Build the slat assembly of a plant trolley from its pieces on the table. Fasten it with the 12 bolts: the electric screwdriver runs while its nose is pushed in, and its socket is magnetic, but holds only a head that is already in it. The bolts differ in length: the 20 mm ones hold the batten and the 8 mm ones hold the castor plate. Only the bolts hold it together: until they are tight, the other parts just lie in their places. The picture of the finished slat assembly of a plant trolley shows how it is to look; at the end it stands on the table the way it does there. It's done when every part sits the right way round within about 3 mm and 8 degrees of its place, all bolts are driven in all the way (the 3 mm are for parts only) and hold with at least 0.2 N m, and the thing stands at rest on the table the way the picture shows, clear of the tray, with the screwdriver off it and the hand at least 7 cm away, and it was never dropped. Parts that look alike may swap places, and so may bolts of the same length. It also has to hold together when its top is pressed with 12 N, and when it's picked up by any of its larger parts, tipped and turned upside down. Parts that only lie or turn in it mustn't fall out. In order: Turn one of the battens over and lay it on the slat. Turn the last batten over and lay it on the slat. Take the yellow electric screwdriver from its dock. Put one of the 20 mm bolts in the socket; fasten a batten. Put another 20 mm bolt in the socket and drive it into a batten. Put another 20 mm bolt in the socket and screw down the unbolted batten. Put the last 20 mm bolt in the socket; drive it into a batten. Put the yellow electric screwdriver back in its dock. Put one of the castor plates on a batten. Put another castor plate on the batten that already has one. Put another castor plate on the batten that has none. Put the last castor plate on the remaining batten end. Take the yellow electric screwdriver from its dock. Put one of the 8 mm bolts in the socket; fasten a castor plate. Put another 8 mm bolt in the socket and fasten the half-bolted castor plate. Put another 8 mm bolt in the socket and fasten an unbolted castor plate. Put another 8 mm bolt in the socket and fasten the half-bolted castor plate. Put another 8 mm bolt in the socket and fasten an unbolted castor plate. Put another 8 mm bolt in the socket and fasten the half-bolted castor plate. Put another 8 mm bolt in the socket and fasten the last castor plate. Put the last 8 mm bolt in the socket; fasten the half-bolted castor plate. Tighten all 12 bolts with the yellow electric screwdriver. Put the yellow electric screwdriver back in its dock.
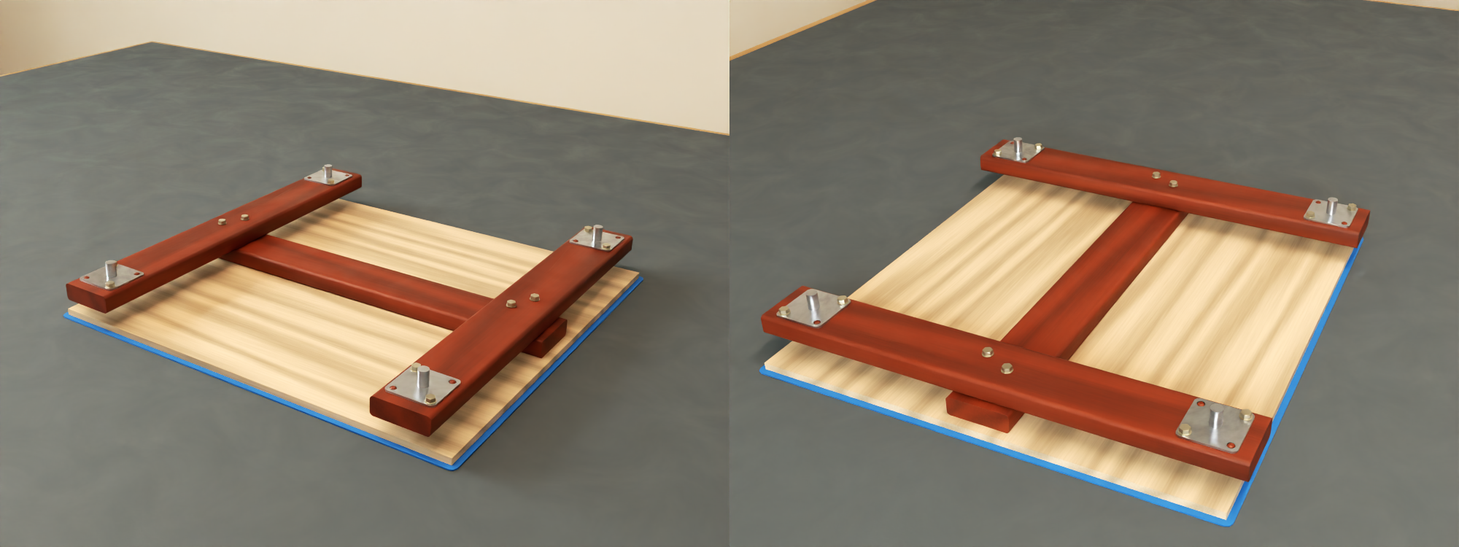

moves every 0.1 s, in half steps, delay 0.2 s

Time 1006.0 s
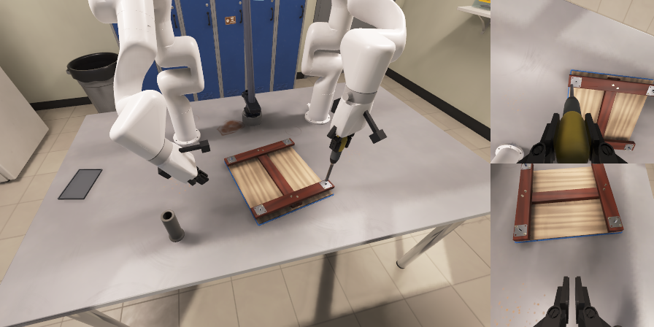C545 R464634369551584517530501405008e431524447 L572613382499600500413499451034e590524483

hold
hold
hold
hold
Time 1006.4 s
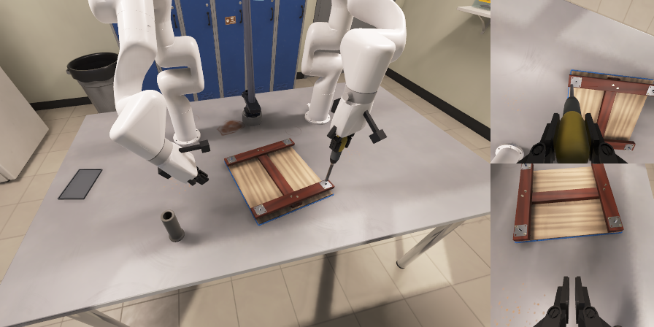C545 R464634369551584517530501405008e431524447 L572613382499600500413499451034e590524483

hold
hold
L499508504
L499506504
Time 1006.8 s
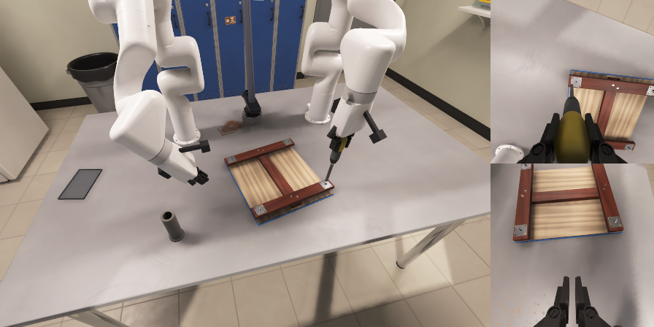C545 R464634369551584517530501405008e431524447 L572613382499600499413499451034e590524483

L499500502
L499492502
L500482500
L499466498
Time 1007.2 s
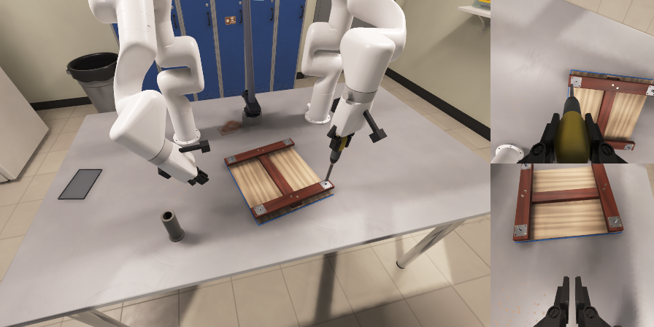C545 R464634369551584517530501405008e431524447 L572612382499600499413499451034e590524484

L495450495
L484448489
L471446484
L456450478
